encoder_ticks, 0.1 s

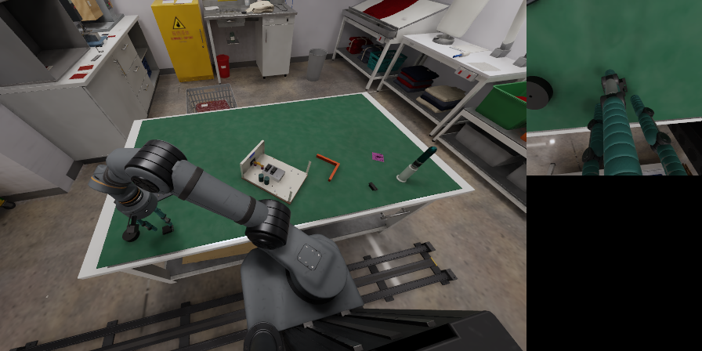R joints -40 -24 48 79 -17 62 7, 373 498 58, -1 0 -100, 64 -77 0, 51. Torso joints 681. Base. Camera 12 153 747, 58 -13 -80, -22 -98 0
1592,1777,2592,2949,1859,2755,2124,51,681,0,0,2048

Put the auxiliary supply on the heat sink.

1594,1776,2601,2950,1863,2743,2127,51,681,0,0,2048
